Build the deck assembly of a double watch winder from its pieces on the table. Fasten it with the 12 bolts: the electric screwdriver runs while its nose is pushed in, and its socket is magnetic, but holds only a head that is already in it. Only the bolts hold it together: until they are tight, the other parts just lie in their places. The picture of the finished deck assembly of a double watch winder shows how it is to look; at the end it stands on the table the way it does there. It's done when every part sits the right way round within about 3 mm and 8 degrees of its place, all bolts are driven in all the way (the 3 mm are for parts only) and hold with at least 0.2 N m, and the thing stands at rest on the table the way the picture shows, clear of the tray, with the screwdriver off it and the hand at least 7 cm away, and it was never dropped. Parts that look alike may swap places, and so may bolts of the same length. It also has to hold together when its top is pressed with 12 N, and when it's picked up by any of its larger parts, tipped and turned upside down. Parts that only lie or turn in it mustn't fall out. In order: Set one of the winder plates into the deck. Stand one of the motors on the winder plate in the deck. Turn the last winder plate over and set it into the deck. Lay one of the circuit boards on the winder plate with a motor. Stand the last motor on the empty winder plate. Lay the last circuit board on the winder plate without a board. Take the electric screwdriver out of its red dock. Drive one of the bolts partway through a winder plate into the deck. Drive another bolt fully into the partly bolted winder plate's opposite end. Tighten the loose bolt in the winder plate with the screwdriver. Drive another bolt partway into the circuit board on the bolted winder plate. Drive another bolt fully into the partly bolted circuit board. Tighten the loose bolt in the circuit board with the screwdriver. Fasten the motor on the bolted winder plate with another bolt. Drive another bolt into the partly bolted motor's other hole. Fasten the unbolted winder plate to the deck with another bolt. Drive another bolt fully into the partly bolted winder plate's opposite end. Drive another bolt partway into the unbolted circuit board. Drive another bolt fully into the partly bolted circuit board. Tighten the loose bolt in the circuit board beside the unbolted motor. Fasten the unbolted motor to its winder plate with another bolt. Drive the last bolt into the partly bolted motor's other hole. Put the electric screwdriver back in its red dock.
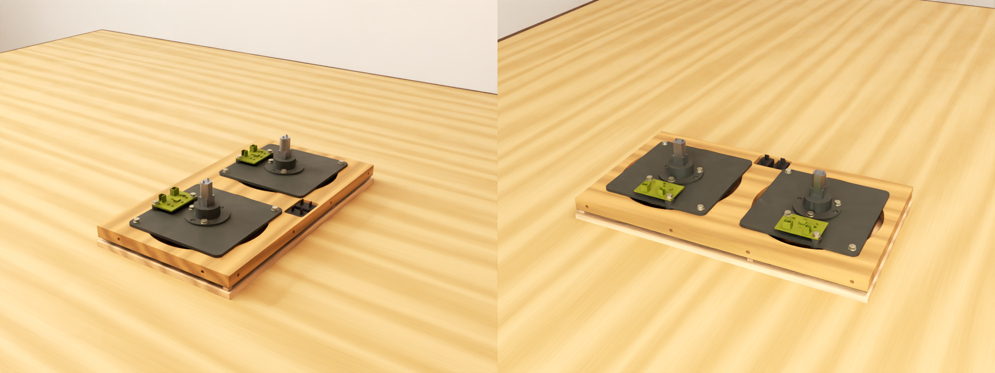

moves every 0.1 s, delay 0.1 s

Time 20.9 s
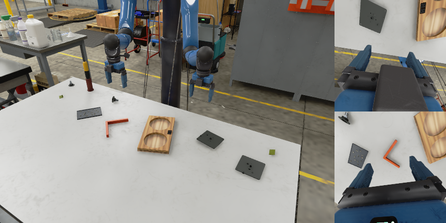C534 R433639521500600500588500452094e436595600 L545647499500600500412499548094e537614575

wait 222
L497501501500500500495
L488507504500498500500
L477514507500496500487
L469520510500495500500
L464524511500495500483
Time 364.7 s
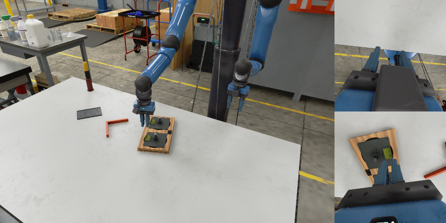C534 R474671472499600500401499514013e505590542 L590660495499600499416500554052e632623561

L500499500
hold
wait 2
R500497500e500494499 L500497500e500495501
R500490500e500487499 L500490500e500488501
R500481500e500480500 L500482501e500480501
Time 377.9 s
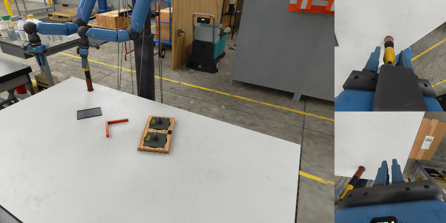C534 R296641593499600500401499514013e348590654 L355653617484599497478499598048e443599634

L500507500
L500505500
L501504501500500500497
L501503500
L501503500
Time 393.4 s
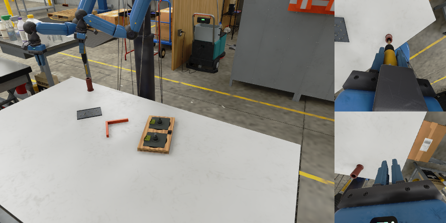C534 R295640594499600500400499498013e347590654 L357624618479598496478499598032e443598634

R493487513499458501496 L517463503498500511500
R493486513500456500500 L517462503498500511500
R491487513500455501500 L515466502498500509500
R491488512500455501505 L509475502499500507500
R491488512501455501500 L505485502499500504500
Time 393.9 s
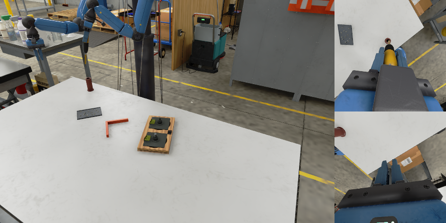C534 R291634601498600499427498432008e347591657 L365607619462592493478499598032e450601635

R491487512501455501500 L502493501
R491487513500455501500 L500497500500500501500
R491487513501455501500
R492488513501456502500
R492488512501458502500
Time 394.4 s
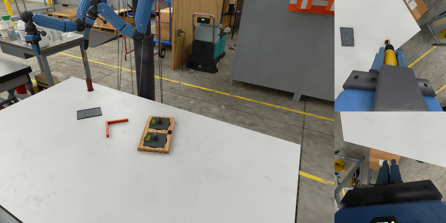C534 R286627607498600498504498400008e345591660 L366603619458591492478498598032e451601635

R493489510501462501500
R494491508501472501500
R496494505501482501500
R498497502500491500500
hold
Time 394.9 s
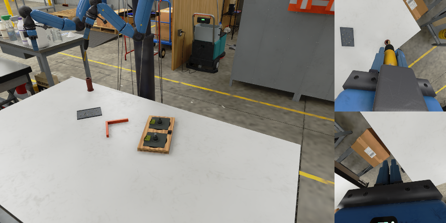C534 R282622612497600497561500421008e343591661 L366603619458591492478498598032e451601635

hold
hold
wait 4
B500505502
B501517508
B502531515
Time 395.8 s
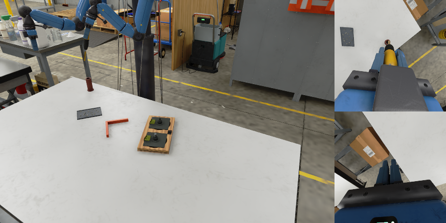C534 R282622612497600497563499422008e343590661 L366603619458591492478499598032e452601635

R506497497501500501500 B502543521
B502551525
B502555527
B502553526
B502546523
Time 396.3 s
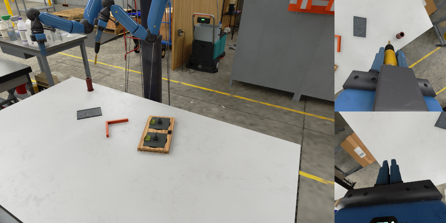C534 R310622587497600497569500427008e366590641 L393603601459591489470498595032e476601624

B502535517
R494502504 B501522511
B501509505
B502510506
B504522511
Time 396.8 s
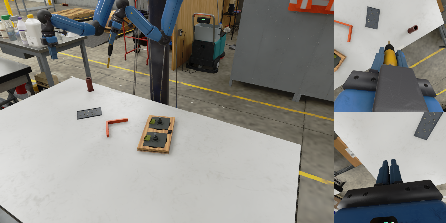C534 R331621571497600497573501431008e383590628 L413603590459590487465498594032e494601618

B507537517
B509548523
B510555527
B510556527
B509551524
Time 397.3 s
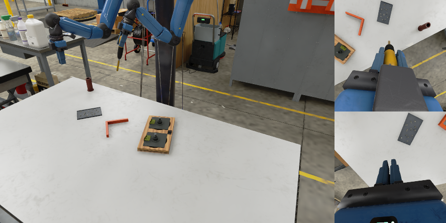C534 R359622547497600497578500438008e410590606 L440603572461591483457498590032e522601606

B507540519
B505527513
B502512506
hold
hold
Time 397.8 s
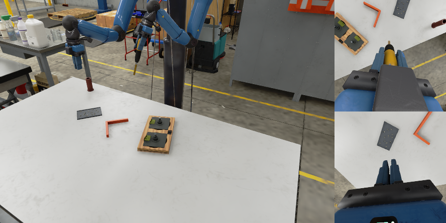C534 R380622534497600497581501442008e424590597 L459603563462590481453498588032e536601602

hold
hold
hold
hold
hold
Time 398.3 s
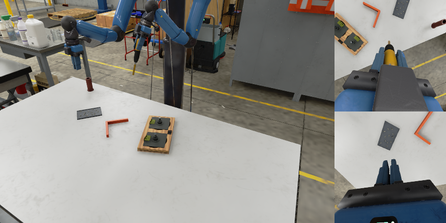C534 R379622534498600497581500442008e424590597 L458603563462591481452498588032e535601602

hold
hold
hold
hold
hold
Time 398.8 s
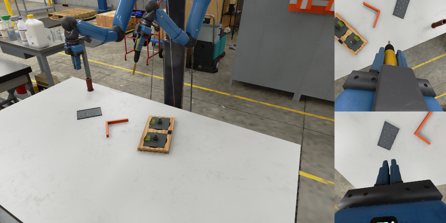C534 R378622534498600497581500442008e424590597 L458603563462591481453499588032e535601602

hold
R500501500 L501501500
R500506501e500507500 L500505501e500507500
R500513501e500514500 L500511501e499514500
R500518500e500519500 L500517500e499519499
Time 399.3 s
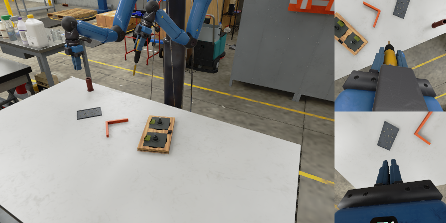C534 R379623534498600497581500442008e424591597 L458604563462591481453498588032e536602602

R500522499e500523499 L500521500e499523500
R500526500e500527500 L500526500e499527500
R501529501e500532500 L501529500e499532499
R500532501e499536499 L501531501e498537499
R500534500e498541498 L500533501e495542498
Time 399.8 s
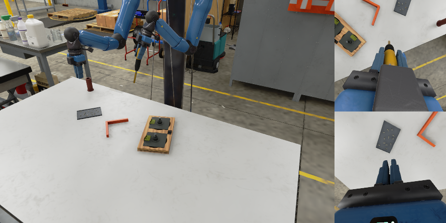C534 R379637534498600497581500442008e424604598 L458618563462591481452498588032e536614602

R500534500e497546496 L500533501e493546496
R500533500e497550495 L501532500e490550495
R500531500e496552494 L501531500e488553494
R500528500e495553493 L501528501e486555493
R500524500e494553492 L502524501e484554492
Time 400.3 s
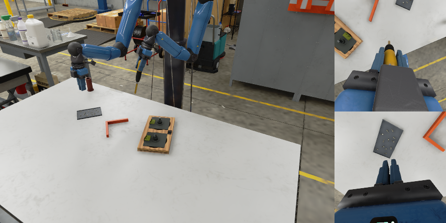C534 R379656534497600496581500442008e425617599 L458636563463591482452498588032e539627604

R500519500e494550491 L501519501e483552492
R500514500e494545491 L501514501e483547492
R500508500e494537491 L501508501e483539492
Re494528492 Le485530493
Re495520494 Le488521494
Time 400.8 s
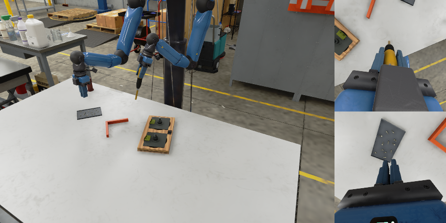C534 R379666534497600496581500442008e425629599 L458646563463591481452498588032e538640603

hold
L500499500
hold
hold
hold
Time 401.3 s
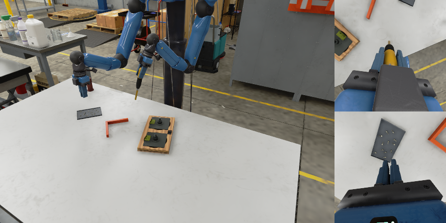C534 R379666534498600497581500442008e424634597 L458646563462591481453498588032e535644602

hold
hold
R500500500
hold
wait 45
R508504495499502501500 L507497500499500501500
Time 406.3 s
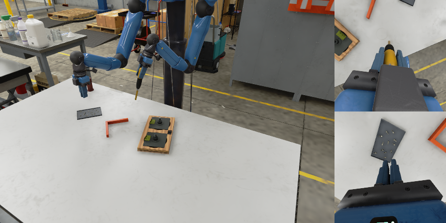C534 R379666534498600497581500442008e424634597 L458647563462591481453498588032e535644602

R518509489497505503500 L515495499499500502500
R528514483496508504500 L521494499499500503500
R535517480495509505500 L523493499498500504500
R538518479495510506500 L520494499498500503500
R537519478494510506500 L514495500499500502500
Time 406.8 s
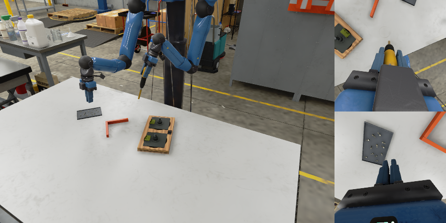C534 R392673526490599491573501432008e434638600 L467644563458588479453498588032e544646605

R535519478494510505500 L507497500
R533518479495509504500 L502499500
R527515483496507504500
R519509489496505503500
R511504495497503501500
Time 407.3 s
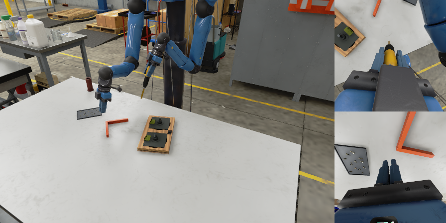C534 R408682516480597485562501421008e442639600 L470644562457588479453498588032e546647606

R504501499
R500500500500500500500
hold
hold
hold
